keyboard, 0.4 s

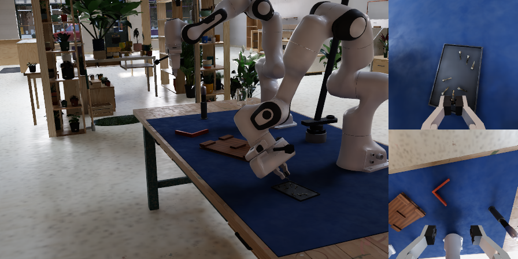R -115 280 2209, 0 100 0, -15 0 99, 50. L 308 555 1392, 53 77 -36, -72 17 -67, 6. Camera 610, -1 26 97, 100 3 0

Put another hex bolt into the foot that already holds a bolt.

L> a40 r17 w78 i23 e6 l1 x6
